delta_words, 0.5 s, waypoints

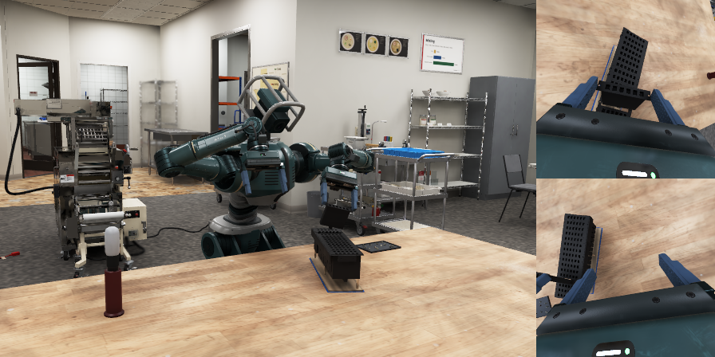R 0 237 1433, 21 87 -45, -91 0 -42, 110. L 235 291 1511, -6 74 -67, -96 -23 -16, 93. Base. Camera 502, 0 14 99, 100 -2 0

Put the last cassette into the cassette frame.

R right 0 tipaway 0 L left 3 down 8 away 2 tipright 1 close 13 B500500500
